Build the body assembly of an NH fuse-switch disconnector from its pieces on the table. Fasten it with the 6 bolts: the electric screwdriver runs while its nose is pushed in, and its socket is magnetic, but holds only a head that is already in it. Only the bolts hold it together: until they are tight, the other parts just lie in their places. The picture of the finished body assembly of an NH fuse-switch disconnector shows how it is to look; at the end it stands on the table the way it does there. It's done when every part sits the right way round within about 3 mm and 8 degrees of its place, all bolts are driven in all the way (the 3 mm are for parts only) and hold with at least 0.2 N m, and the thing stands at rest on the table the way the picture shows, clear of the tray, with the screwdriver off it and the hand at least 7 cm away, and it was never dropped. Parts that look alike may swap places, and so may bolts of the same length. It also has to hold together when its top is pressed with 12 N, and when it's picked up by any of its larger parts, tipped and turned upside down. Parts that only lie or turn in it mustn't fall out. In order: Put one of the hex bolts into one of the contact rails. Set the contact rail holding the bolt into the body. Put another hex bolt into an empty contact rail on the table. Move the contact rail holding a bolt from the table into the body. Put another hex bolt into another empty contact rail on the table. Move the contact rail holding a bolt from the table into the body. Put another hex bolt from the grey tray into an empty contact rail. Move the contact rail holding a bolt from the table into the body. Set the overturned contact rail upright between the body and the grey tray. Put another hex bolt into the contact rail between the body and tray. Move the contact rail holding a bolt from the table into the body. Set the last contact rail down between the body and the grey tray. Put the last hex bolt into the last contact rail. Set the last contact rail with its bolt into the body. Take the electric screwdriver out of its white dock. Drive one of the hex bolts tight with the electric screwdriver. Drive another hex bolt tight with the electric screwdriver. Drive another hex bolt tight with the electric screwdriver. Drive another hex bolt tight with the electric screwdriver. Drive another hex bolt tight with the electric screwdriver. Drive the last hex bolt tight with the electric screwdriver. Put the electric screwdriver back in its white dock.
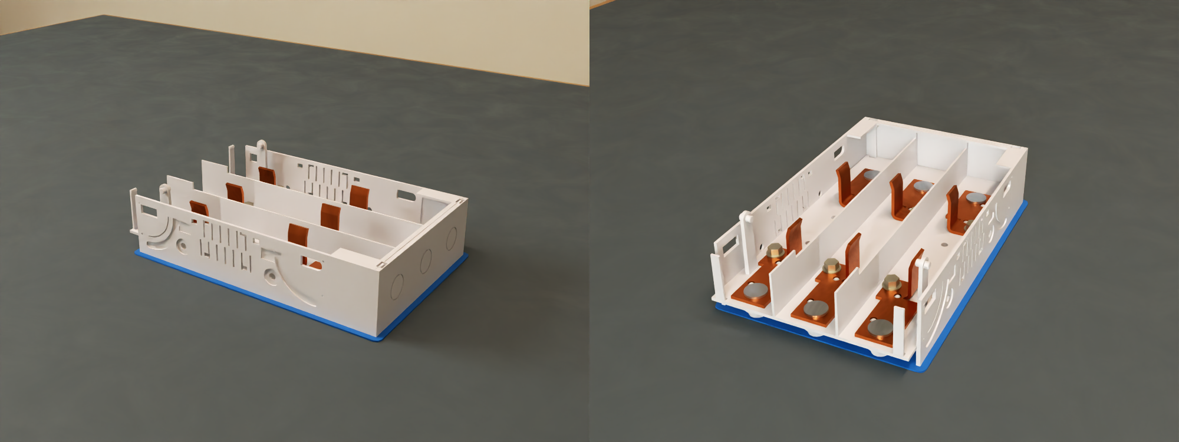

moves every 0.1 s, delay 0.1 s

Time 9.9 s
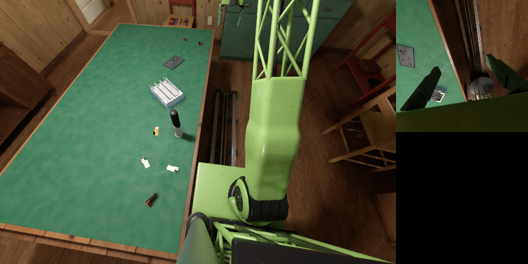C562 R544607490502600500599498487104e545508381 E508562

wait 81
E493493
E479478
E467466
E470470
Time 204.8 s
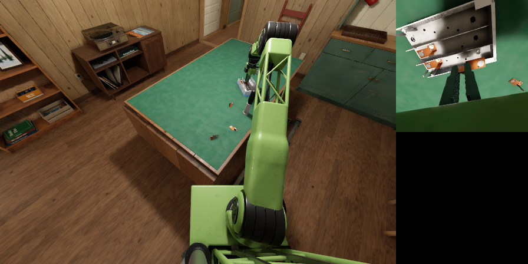C554 R603681515500600499514499401013e580562417 E500554

hold
hold
hold
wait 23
R500505500
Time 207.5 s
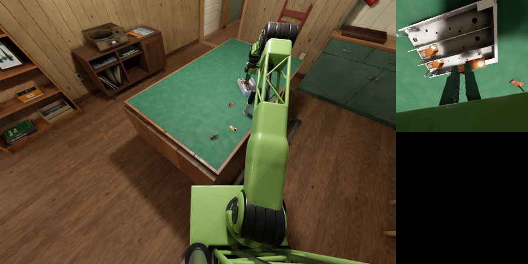C554 R603681515500600499514499401013e580563417 E500554

R499514499
R499520499
R499519500
R500516497
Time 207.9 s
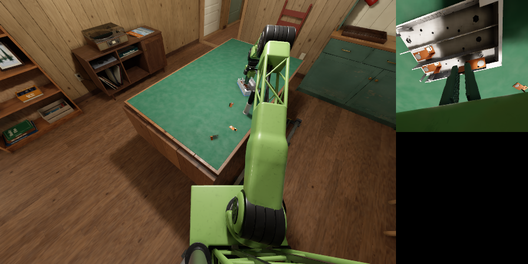C554 R602689515500600499514499401013e580567419 E500554

R501514491
R501511491
R501508495
R500505498
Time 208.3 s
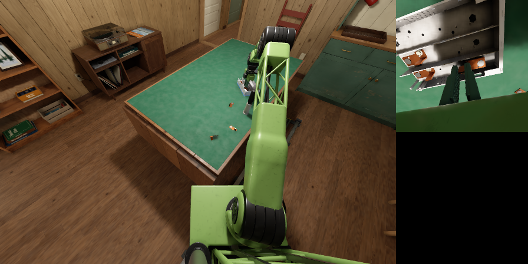C554 R603694512500600499514499401013e581567419 E500554

hold
hold
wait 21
R500501501
hold
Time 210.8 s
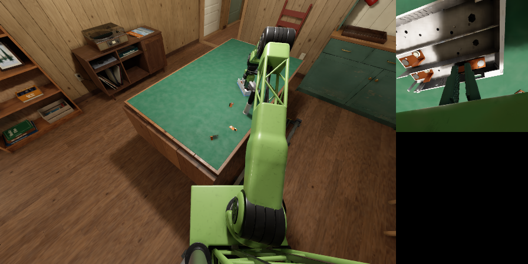C554 R603694512500600499514499401013e581567419 E500554

hold
hold
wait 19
R500502500
R500506500
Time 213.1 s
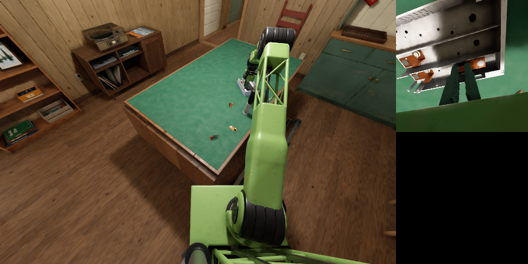C554 R603695512500600499514499401013e581568419 E500554

R500507500
hold
hold
hold
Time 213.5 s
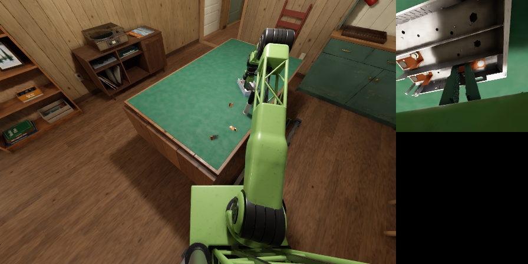C554 R603696512500600500514500401013e581568420 E500554

hold
hold
hold
hold
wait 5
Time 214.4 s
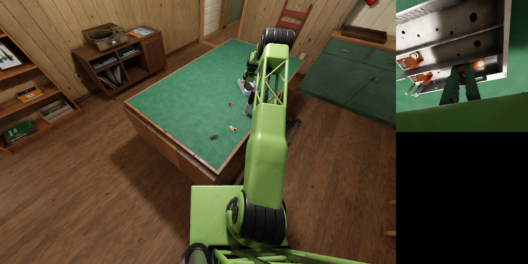C554 R603696512500600500514500401013e581568420 E500554

hold
hold
hold
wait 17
R500501500500500500515
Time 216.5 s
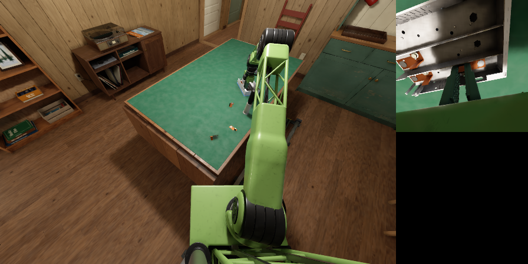C554 R603696512500600500514500401013e581568420 E500554

R500500500500500500507
hold
hold
hold
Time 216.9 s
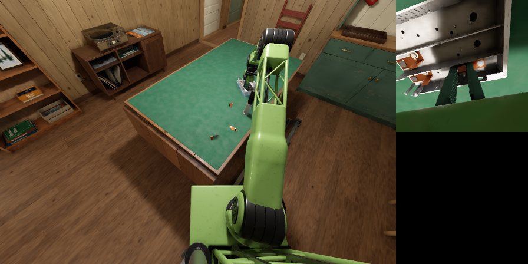C554 R603696512500600500514500401020e581568420 E500554

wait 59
R499497500
R499493500
R499486500
R500478500
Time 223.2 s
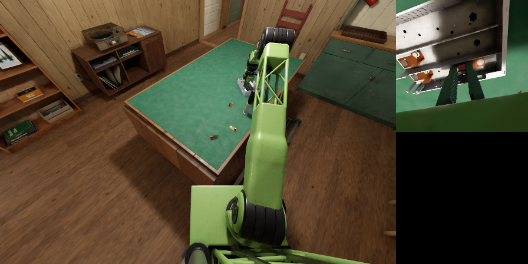C554 R603694512500600500514500401020e581566419 E500554

R500476500500500500504
R500481501
R501489501
R501496500499500500497
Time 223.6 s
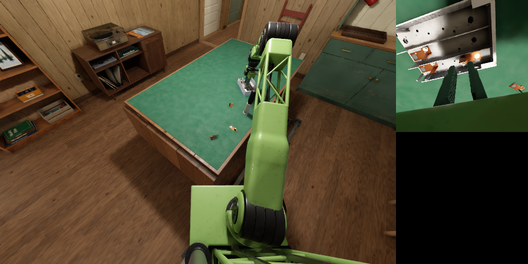C554 R603685512500600500514500401024e580562417 E500554

hold
R500501500500500500500
hold
hold
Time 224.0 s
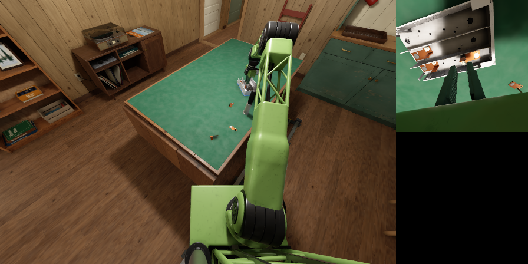C554 R603684512500600499514499401021e581562417 E500554

hold
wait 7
B502498501
B507494502
B515488504
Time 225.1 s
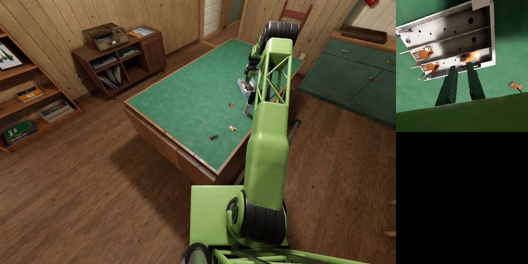C554 R603684512500600499514499401021e581562417 E500554

R500501500 B522481506
B529475508
B535470510
B539465512
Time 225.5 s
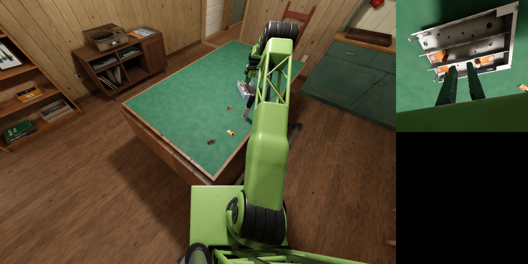C554 R603684512500600499514499401021e581562417 E500554

B543462513
B546459514
B547456514
B548454514
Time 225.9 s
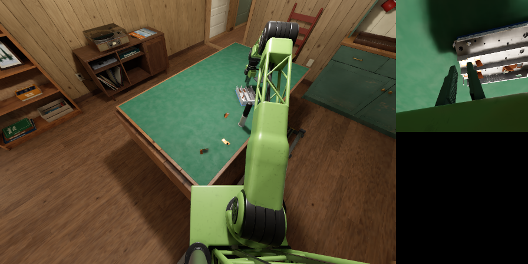C554 R603685512500600499514499401021e581562417 E500554

B548454515
B547454515
B544455514
B541458513
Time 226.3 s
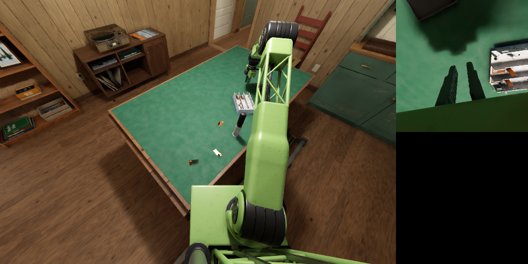C554 R603685512500600499514499401021e580562417 E500554

B537461512
B531465511
B526471509
B521477507
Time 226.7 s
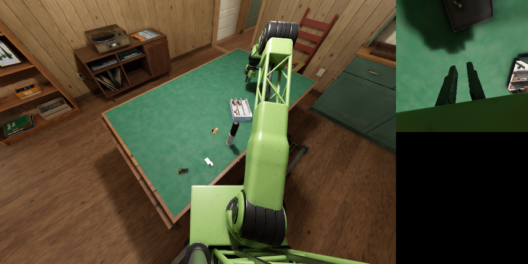C554 R603685512500600499514499401021e581562417 E500554

B515483505
B509490503
hold
hold
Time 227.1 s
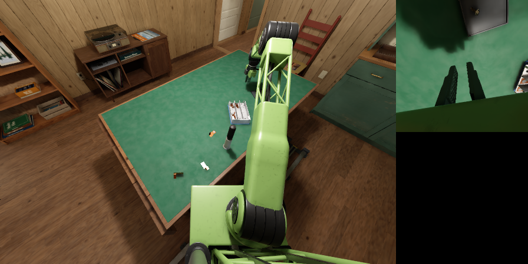C554 R603685512500600499514499401021e581562417 E500554

hold
hold
hold
hold
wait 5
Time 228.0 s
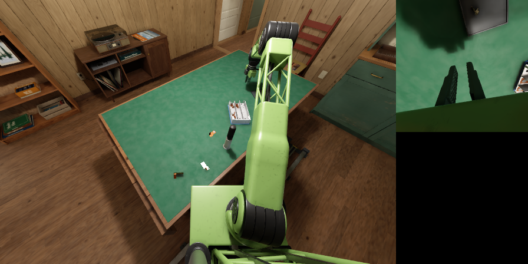C554 R603685512500600499514499401021e581562417 E500554

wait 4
R501500500500498499500
R503501499499495499500
R506501499497489497500
R510501499496483495500
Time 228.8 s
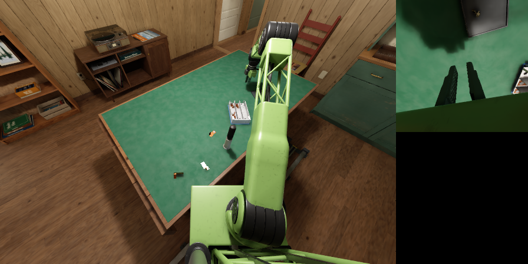C554 R604685511503600497523496403021e580563418 E500554

R512500498495477494500
R514499497493473493500
R515500497492472493500
R515500497492471493500
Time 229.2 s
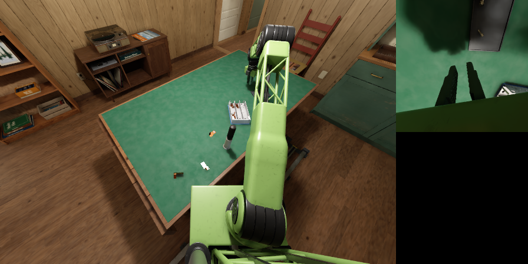C554 R611685510515598491558484420021e580566419 E500554

R515499497491471493500
R514499497489472493500
R515499497489472494500
R516498498488472494500
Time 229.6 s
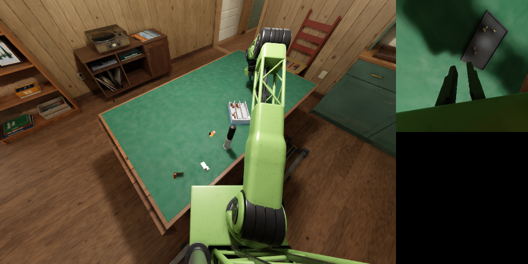C554 R618684509530594485584467456021e578568420 E500554

R515498498487473494500
R514499498487473494500
R515498498487473494500
R515500497485474494500
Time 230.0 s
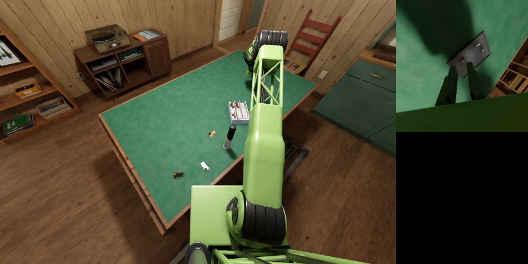C554 R625682509545588483589455502021e576571422 E500554

R515504497484474495500
R515505497484475495500
R515505497484475494500
R514507499483475494500
